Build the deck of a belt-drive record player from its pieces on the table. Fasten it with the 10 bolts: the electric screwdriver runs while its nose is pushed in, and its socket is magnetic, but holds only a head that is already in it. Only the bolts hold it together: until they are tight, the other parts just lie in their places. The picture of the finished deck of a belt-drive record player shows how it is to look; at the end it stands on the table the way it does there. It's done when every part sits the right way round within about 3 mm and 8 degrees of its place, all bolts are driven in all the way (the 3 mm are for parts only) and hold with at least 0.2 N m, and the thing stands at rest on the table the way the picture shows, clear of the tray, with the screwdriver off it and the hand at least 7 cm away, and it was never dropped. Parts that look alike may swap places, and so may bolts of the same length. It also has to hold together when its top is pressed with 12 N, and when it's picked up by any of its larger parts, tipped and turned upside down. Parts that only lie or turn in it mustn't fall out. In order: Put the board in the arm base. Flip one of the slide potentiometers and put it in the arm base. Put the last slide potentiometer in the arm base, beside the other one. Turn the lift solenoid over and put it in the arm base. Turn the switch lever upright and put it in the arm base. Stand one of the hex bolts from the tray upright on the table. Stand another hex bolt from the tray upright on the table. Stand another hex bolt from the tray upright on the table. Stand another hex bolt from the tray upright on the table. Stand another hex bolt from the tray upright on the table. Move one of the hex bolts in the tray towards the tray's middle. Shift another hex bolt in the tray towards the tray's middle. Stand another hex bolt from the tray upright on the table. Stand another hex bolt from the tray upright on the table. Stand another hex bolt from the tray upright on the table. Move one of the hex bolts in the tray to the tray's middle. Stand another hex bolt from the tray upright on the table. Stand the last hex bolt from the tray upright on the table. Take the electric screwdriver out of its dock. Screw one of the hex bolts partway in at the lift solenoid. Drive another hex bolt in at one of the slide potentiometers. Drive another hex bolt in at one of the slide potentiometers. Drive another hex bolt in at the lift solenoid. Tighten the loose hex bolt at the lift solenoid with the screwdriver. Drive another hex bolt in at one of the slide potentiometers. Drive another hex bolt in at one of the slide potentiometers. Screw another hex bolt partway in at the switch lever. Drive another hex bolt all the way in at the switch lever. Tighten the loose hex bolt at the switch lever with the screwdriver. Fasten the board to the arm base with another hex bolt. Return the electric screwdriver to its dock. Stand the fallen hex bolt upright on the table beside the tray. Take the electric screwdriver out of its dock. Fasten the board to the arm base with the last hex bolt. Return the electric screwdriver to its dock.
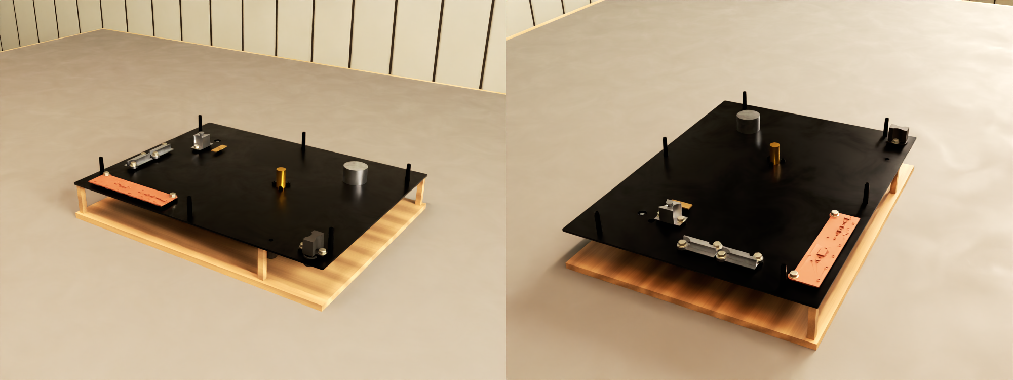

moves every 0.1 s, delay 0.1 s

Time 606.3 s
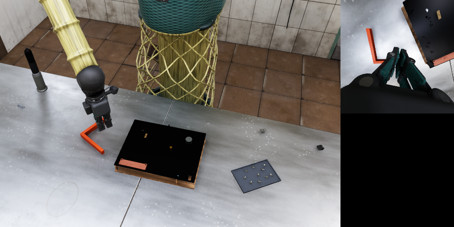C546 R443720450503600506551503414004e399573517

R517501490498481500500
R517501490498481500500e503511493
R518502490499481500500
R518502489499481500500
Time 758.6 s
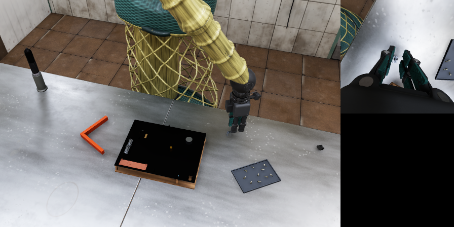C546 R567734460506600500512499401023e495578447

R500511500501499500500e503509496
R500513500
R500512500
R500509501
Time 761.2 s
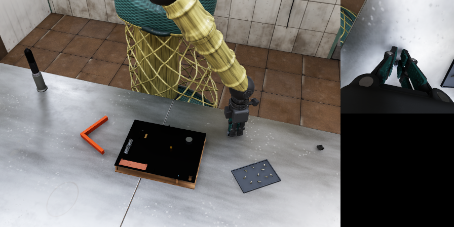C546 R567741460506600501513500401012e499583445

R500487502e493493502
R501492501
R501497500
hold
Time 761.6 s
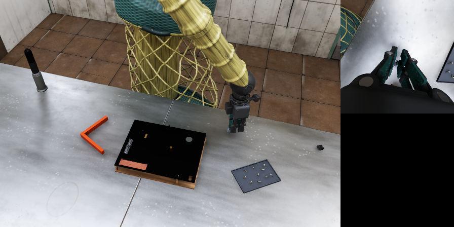C546 R567736460506600501513500401012e496580446

hold
hold
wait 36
R500494501
R500476501e486486506
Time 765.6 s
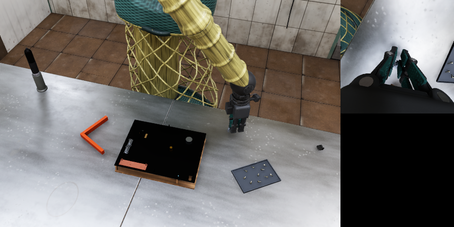C546 R567736460506600501513500401012e496580446

R500457502e474476511
R500447502e468473513
R500451501
R501471500500500501500e483487507
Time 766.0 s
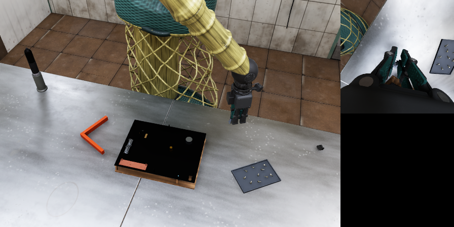C546 R567721460506600501512500401012e486571450

R501491500
hold
hold
hold
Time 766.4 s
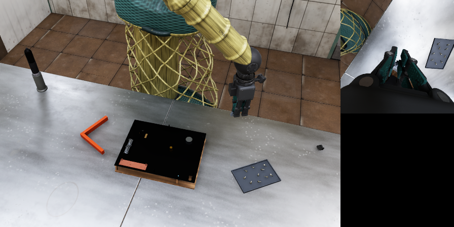C546 R567713460505600501513500401012e482568451

hold
hold
hold
R499499500 B500500497
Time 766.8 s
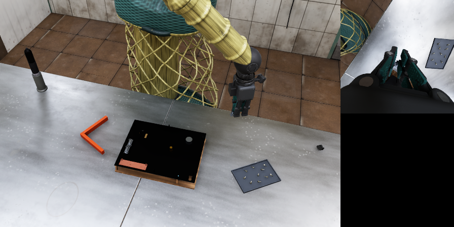C546 R567713460505600501512500401012e482568451

R494499498500501500500 B500500488
R486500496500503500500 B500500476
R476500493500504499500 B500500464
R471499492500505499500e469501504 B500500452
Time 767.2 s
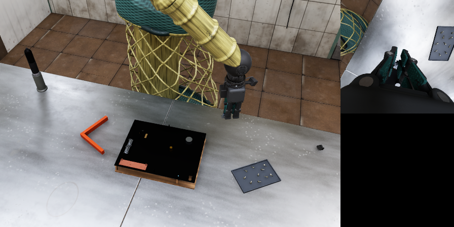C546 R556713457505600501505500400012e473568453

R470499494500505500500 B500500443
R473499497500505501500 B500500435
R477499499500504501500e479500507 B500500429
R480499500499503501500 B500500424
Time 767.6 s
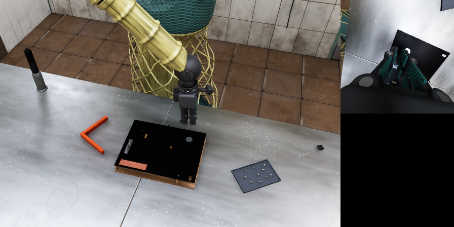C546 R514713451506600500480501402012e435568465

R484500501499503501500 B500500422
R490500501 B500500421
R496500502 B500500423
R502499501 B500500428
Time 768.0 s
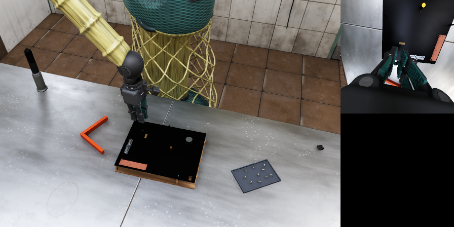C546 R470713456505600497455500411012e397568491

R507499499500499500500 B500500434
R512499496500498500500 B500500441
R517500494500497500500 B500500450
R521500492500496500500 B500500461
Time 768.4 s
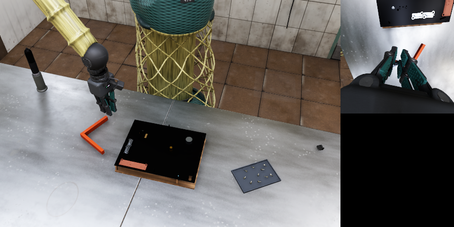C546 R443713465505600497441500420012e376567514

R524499490500496500500e516501482 B500500473
R528499487500495500500 B500500485
R529500487500495500500e520502478
R527500489500495500500
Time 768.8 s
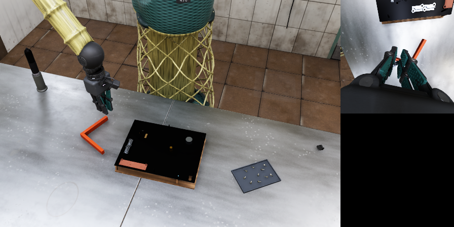C546 R443713465504600497440500420012e374567518

R520499492500496500500
R511499496e505503493
hold
R501500500
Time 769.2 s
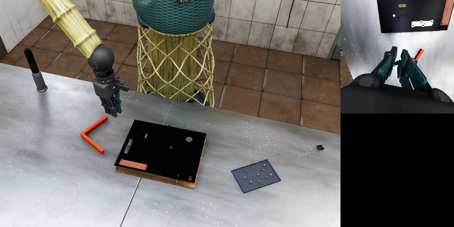C546 R450713462504600497444500417012e380568512

hold
hold
hold
R499500501
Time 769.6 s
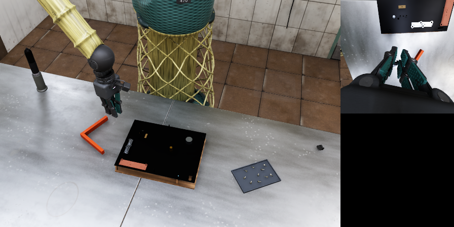C546 R450713462504600497444500417012e380568512

R500500500
hold
hold
hold
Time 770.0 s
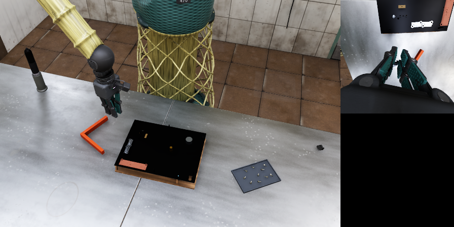C546 R450713462505600497444500417012e380568512

hold
hold
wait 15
R502499499500502500500
R503499498500505500500
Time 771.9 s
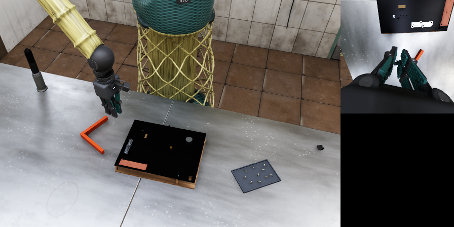C546 R450713462505600497444500417012e380568512

R506499495500509500500
R509501492500513500500
R510503490500516500500e516497488
R511504489500517500500
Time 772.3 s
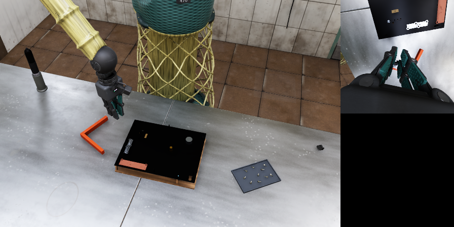C546 R453714460504600497432500427012e384567509

R511504489500518500500e518498487
R511505490500518500500
R511505489499518500500
R511506489499518500500e520499487
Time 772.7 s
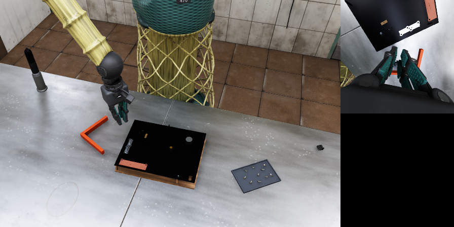C546 R457716455503600496415500448012e392566503

R511506490500518500500
R510506490500518500500
R511506489500517500500
R512508490500517500500
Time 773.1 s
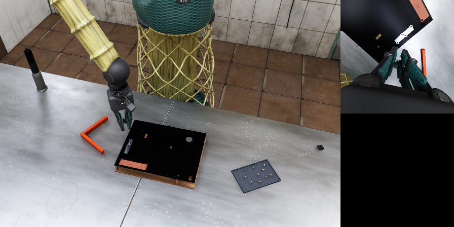C546 R462718450502600495404500472012e401565498

R512508489499518500500e522502487
R511508489499518500500
R510508490500518500500
R510508490500517500500
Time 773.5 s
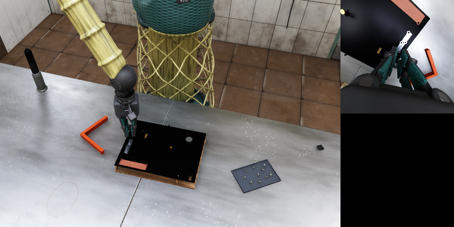C546 R466722445500600495400500499012e411566492

R510507491500515500500
R508507493500512500500
R506506496500509500500
R504505497499506500500e507503496
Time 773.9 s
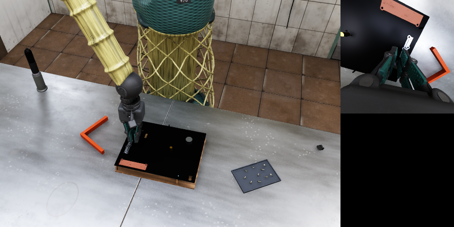C546 R470726442499600495402500519012e419567488

R502504498499504500500
hold
hold
hold
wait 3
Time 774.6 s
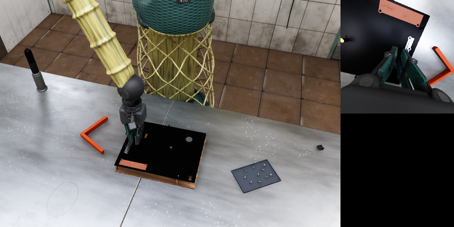C546 R471727441499600494403500524012e422568486

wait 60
R501500502
R502500504
R503501505
R503501504
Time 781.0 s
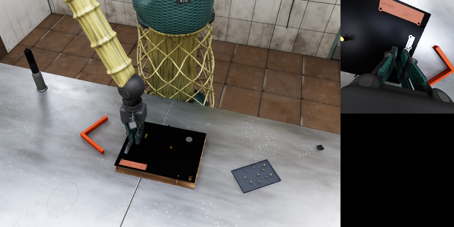C546 R471727442499600494403500524012e422568486

R502501504501501500500
R502502504
R502503504
R502503503
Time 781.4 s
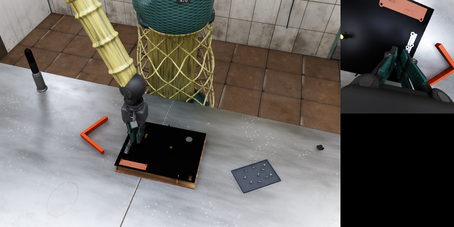C546 R472728444499600495403500525012e424568486

R501503501
R500503500
R500502500
R500501501
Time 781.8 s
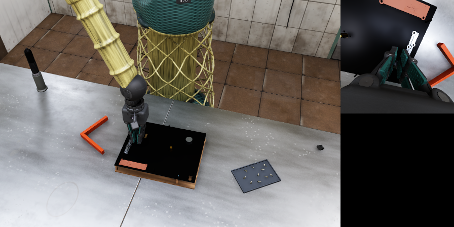C546 R472730444499600495403500525012e425568485

R501501501
R501501500
R500502499
R500502500
